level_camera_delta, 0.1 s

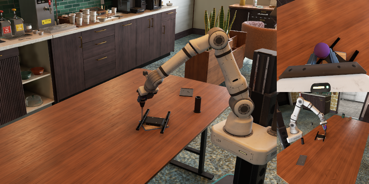R 22 764 1709, -30 79 53, 87 0 50, 37. Base. Camera 930, 0 39 92, 100 0 0

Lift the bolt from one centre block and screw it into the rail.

R501503500500500500490 B500500500
